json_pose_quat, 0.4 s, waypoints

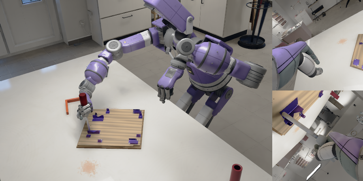R 762 -1 155, 93 38 -3, -38 93 -3, 0, tips 35 64 102, 21 41 64, 5 40 64, -10 38 59. L 470 331 319, 0 0 -100, -97 -25 0, 5, tips 15 -32 124, 15 -62 125, 7 -44 74, -10 -41 66. Base. Camera 1052 1084 983, -43 -72 -55, -84 54 -6
{"right": {"position": [0.762, -0.001, 0.155], "rotation": [0.685, -0.149, 0.702, 0.123], "gripper": 0.000, "thumb": [0.035, 0.064, 0.102], "index": [0.021, 0.041, 0.064], "middle": [0.005, 0.040, 0.064], "ring": [-0.010, 0.038, 0.059]}, "left": {"position": [0.470, 0.331, 0.319], "rotation": [0.000, 0.792, -0.611, 0.000], "gripper": 0.005, "thumb": [0.015, -0.032, 0.124], "index": [0.015, -0.062, 0.125], "middle": [0.007, -0.044, 0.074], "ring": [-0.010, -0.041, 0.066]}, "base": [0.000, 0.000, 0.000]}

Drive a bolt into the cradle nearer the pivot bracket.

{"right": {"position": [0.761, -0.001, 0.143], "rotation": [0.683, -0.151, 0.704, 0.122], "thumb": [0.034, 0.064, 0.102], "index": [0.022, 0.048, 0.058], "middle": [0.005, 0.048, 0.060], "ring": [-0.010, 0.040, 0.056]}, "left": {"position": [0.471, 0.331, 0.319]}}
